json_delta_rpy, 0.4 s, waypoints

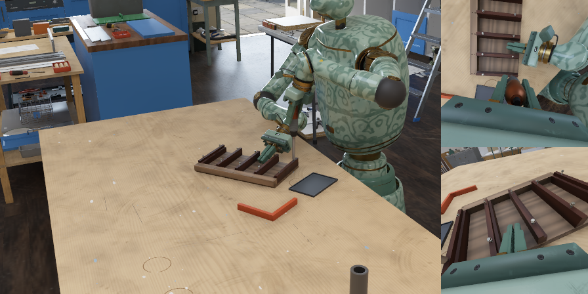R 498 125 783, 80 38 -46, 43 -90 -1, 3. L 418 205 950, 16 -27 -95, -87 -50 0, 30. Base. Camera 1199 1855 1598, -28 -88 -38, -94 32 -6

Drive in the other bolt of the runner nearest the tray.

{"right": {"position": {"x": 0.4, "y": -0.2, "z": -4.4}, "rotation": {"roll": -0.3, "pitch": 0.7, "yaw": 0.0}, "grip": 0.06}, "left": {"position": {"x": 0.5, "y": 0.1, "z": -4.4}, "rotation": {"roll": 0.1, "pitch": 0.2, "yaw": 0.0}, "grip": 0.18}, "base": {"forward": 0.0, "left": -0.1, "turn_left": 0.0}}
